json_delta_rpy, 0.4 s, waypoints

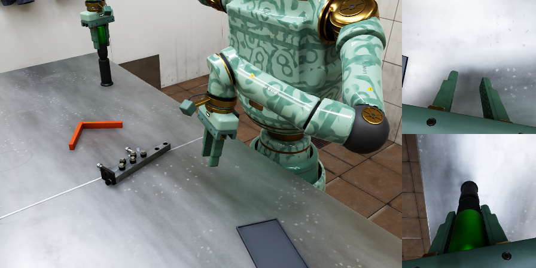R 385 -572 157, -1 2 -100, 97 25 0, 36. L 478 176 105, 16 -4 -99, -28 -96 0, 34. Base. Camera 951 760 613, -52 -68 -51, -79 61 0

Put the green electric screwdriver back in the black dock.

{"right": {"position": {"x": -0.2, "y": -0.7, "z": -0.7}, "rotation": {"roll": -0.3, "pitch": -0.2, "yaw": 0.0}, "grip": 0.24}, "left": {"position": {"x": -1.8, "y": 37.2, "z": 5.1}, "rotation": {"roll": 2.6, "pitch": 9.0, "yaw": 0.6}}, "base": {"forward": 0.0, "left": 0.2, "turn_left": 0.0}}
